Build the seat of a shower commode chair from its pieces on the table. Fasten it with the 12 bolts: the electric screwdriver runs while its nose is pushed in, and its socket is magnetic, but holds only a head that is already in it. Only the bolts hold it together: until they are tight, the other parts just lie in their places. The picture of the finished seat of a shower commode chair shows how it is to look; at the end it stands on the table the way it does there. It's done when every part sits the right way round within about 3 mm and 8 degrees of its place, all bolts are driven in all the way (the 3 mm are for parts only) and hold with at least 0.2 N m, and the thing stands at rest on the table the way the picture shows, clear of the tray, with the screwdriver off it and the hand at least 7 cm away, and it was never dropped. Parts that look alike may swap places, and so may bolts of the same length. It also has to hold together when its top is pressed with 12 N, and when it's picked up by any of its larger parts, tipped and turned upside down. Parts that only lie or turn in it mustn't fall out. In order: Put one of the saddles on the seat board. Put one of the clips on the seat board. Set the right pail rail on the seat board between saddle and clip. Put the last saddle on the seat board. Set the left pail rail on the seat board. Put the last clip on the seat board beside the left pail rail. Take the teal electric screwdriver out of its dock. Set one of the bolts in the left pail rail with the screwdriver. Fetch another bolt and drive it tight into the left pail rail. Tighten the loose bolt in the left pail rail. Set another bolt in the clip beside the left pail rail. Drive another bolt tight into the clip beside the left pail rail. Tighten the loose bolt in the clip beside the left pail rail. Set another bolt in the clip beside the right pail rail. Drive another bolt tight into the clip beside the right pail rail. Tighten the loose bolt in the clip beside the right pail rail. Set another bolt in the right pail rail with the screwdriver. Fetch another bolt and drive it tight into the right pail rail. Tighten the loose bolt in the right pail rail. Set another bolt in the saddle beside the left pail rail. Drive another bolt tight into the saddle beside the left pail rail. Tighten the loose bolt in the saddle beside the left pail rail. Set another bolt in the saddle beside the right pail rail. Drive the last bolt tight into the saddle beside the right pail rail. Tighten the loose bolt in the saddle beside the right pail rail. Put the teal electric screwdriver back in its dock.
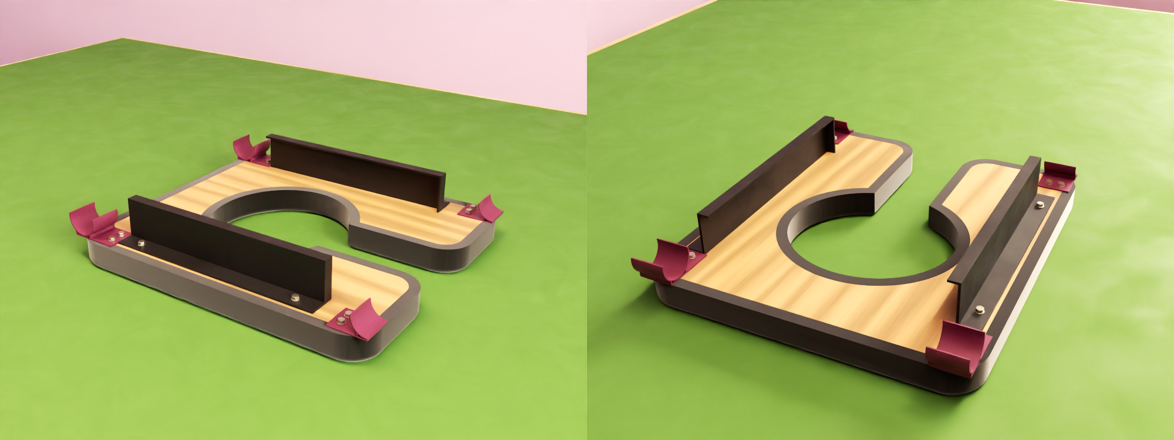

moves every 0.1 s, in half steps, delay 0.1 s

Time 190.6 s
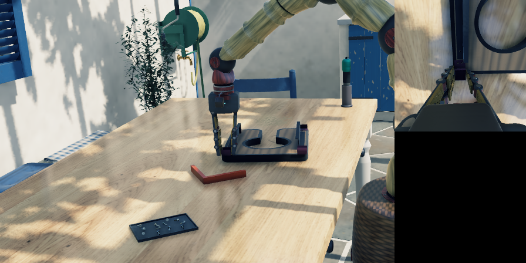C515 R510634689497600500598502482035e584511635

R500494500
R503488500
R503478500
R503464500
R504456498
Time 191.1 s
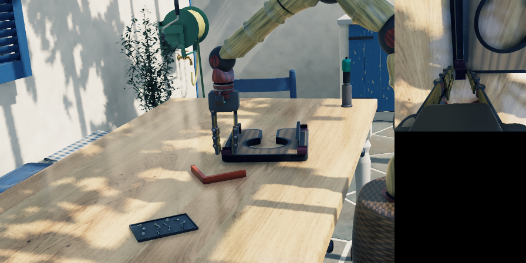C515 R510632689497600500598503482039e585510635

R504458498
R501468499
R501482499
hold
hold
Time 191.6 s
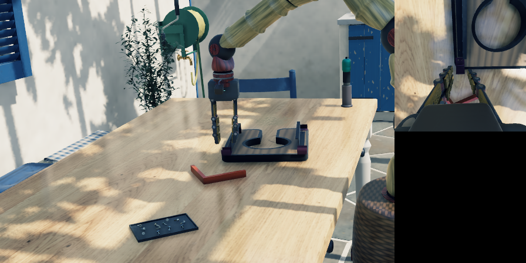C515 R510624689497600500598503482039e588508633

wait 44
R501496499500500500517
R504492504
R509486508503500503500
R522474518504500504500
R535464527507498507500
R548458542509498508500
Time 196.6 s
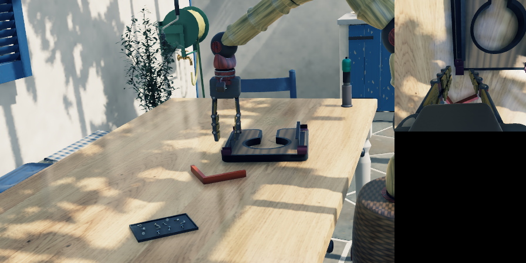C515 R513621692496600502598505482057e592505632

R558458552510500507500
R562462560512500505500
R563464564512500505500
R566470567510500504500
R569474570511500502500
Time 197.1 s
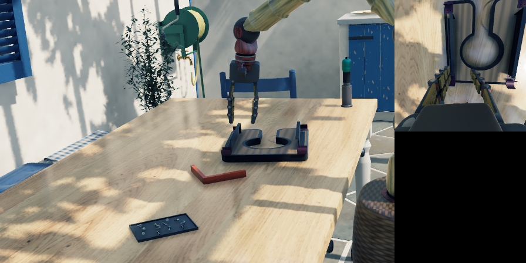C515 R527612705489599510598512484056e602501630

R569476570511500502500
R567476568511500502500
R569476567511500502500
R570476568513500501500
R570478571513500501500
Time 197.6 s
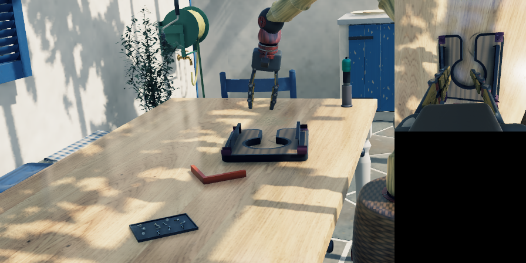C515 R545606724486597519597517485056e610500631

R572480572511500500500
R572480572513502498500
R572478572513502498500
R572476572514500500500
R572478575514500500500
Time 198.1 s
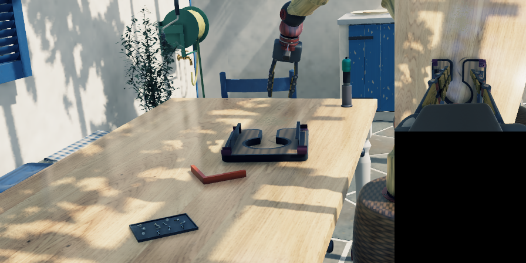C515 R564601744485595529597519487056e615500634

R573480574513500498500
R573480571513502498500
R573480571514502497500
R573480571514502497500
R573484571513502495500
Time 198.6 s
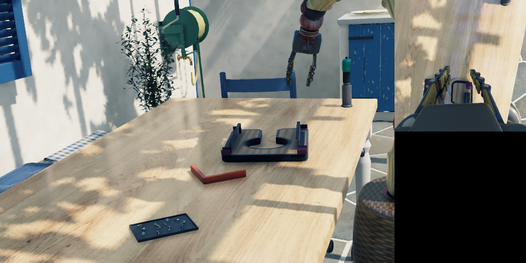C515 R583596764486591539597520489056e620501640

R572486572513500495500
R572488572513500495500
R572486575514502494500
R572486575514502494500
R575488572514502494500
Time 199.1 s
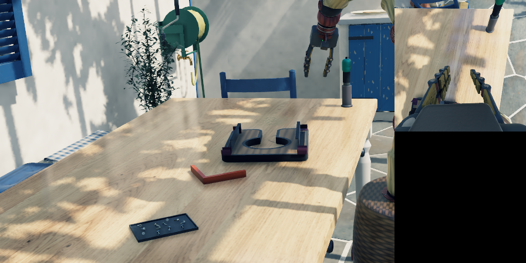C515 R602594784489587548598517490056e624505650

R575488572514502494500
R575488572514502494500
R573490574515502492500
R573492574514502491500
R571496574515504490500
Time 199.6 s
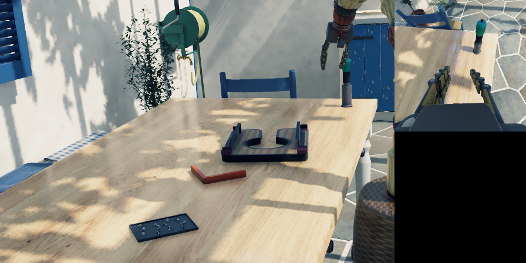C515 R622591804495581558599513491056e629511661

R572502575517504488500
R563512570517504488500
R553520563515504487500
R534526551512502490500
R521528539510502493500
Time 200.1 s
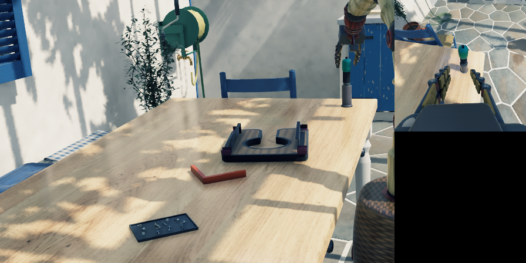C515 R641595825505573568599503489056e633522676

R511522524
R505514513
R502504504501500499500
hold
hold
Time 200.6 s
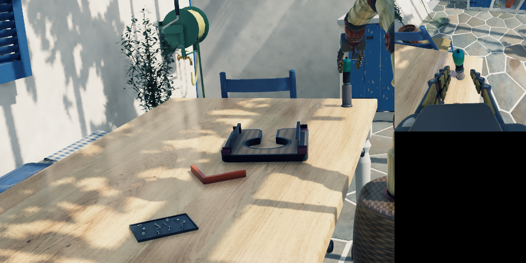C515 R643600830507571570599501489056e634525679

hold
hold
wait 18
R500500500
R499504504
R499514513
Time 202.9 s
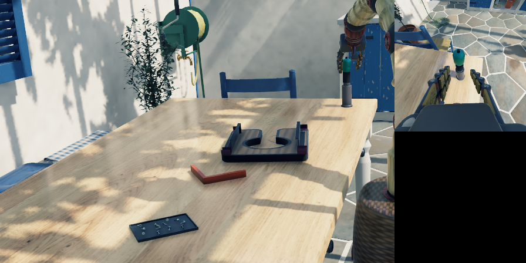C515 R643601831508571570599501489056e634526680

R499522521503500500500
R500528527
R500528527
R502526524
R504524523
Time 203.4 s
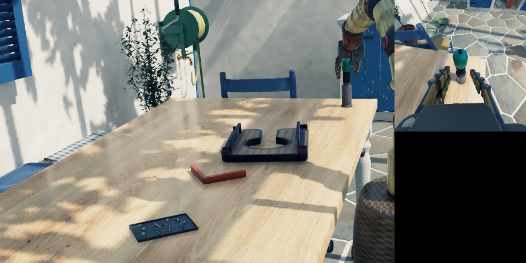C515 R642608837508571570599501489056e633532686

R504522523
R504520523
R503516517
R505510510
R503502503
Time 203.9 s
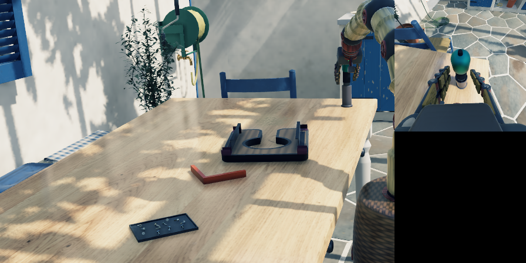C515 R643614844508571570599501489056e634540692

hold
hold
R500496497500500500460
R501496499500500500460
R501496499501500501460
hold
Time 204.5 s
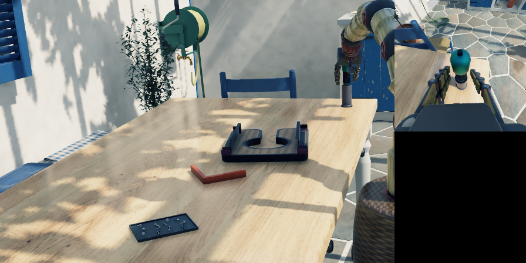C515 R643615844508570571599501489056e634541692

R501496496500500500500
R501494496500500500460
R500496497500500500460
R500496497500500500466
R497496497
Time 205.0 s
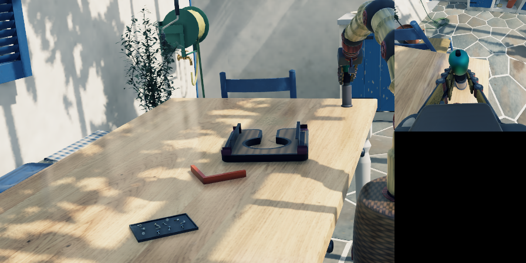C515 R644615844508570571599501488031e634541692

hold
hold
hold
R497492497
R498482496
R498468496
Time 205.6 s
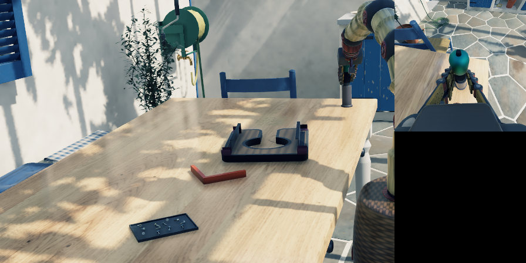C515 R644615844508570571599500488030e634541692

R497450494
R500438494
R501434496
R503434497
R501430499
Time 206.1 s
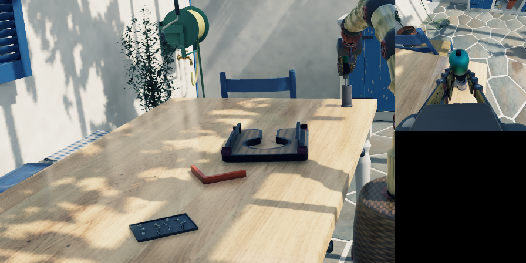C515 R643604843507570571599501489030e634537690

R500424500
R501432499
R501454499
R501474499
hold
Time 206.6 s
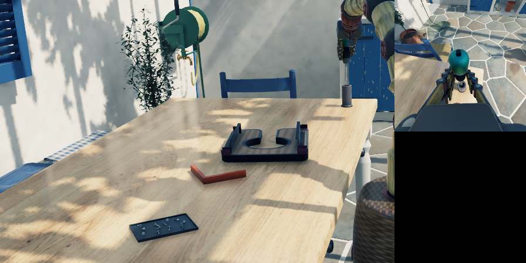C515 R643588844507571570599501489030e634534690

hold
hold
hold
hold
hold
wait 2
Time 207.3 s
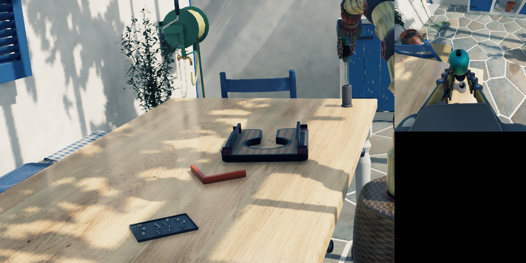C515 R643588844507570571599501489030e634534689

R501492496
R501488496
R501484496
R501480496
R501482496
R501482496
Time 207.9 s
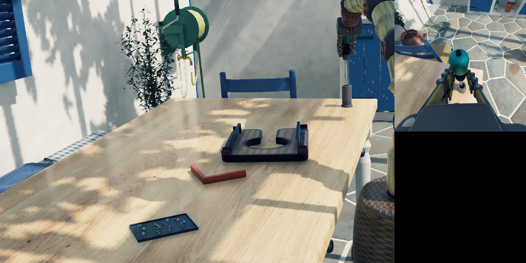C515 R643585844507570571599501489030e634533689

R501486496
hold
hold
hold
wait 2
B500503500
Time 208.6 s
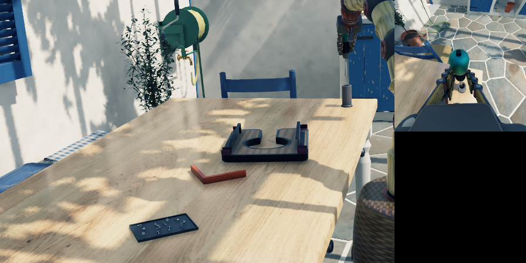C515 R643584844507570571599501489030e634533689

B500514500
B500528500
B500541500
B500551500
B500558500
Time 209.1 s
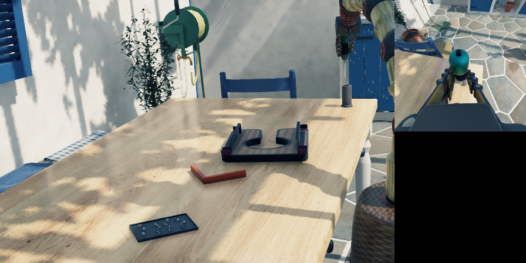C515 R638583831507570571599501489030e630532678

B500561501
B500559501
B500553500
B501544500
B500531500
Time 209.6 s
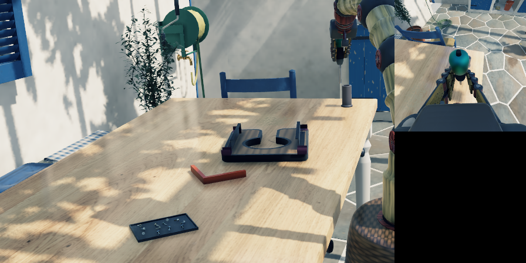C515 R627583803507570571599501489030e619533651

R503498500 B500516500
hold
hold
hold
hold
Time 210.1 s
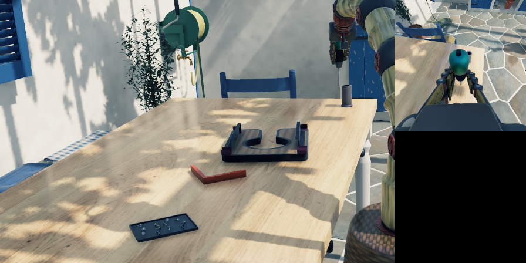C515 R626585799507571570599501489030e616534644

hold
hold
hold
hold
hold
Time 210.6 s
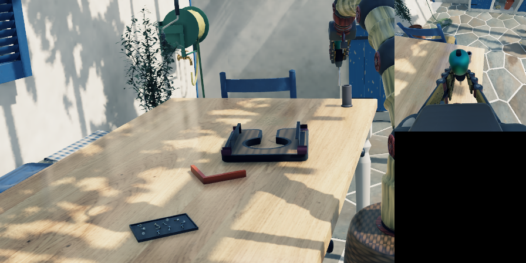C515 R625584798507570571599501489030e616533644

hold
R501494496
hold
hold
hold
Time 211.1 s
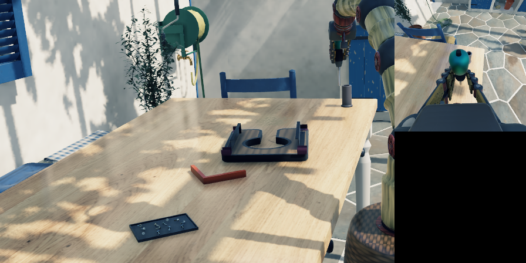C515 R625584798507570571599501489030e616533644

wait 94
R498488490499498501500
R494480483497496503500
R485466467495494506500
R473460450489494509500
R458458434488492510500
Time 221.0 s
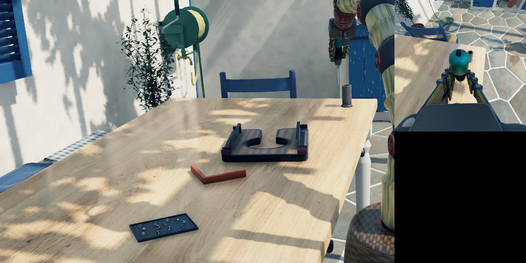C515 R624581795504572569600503491030e616530641

R446466423485490510500
R442474416485490510500
R442482413485490508500
R439488413486492506500
R439490413486492506500
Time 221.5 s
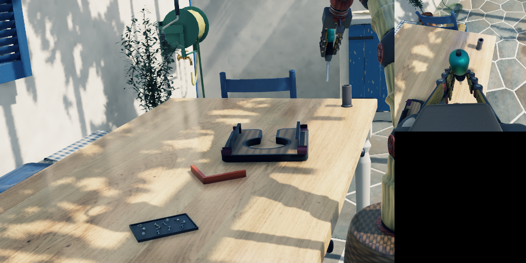C515 R610574776493580560599510498030e614517629

R436494413486492506500
R436496413486492506500
R436498413487494505500
R436498413487494505500
R433498413487494505500
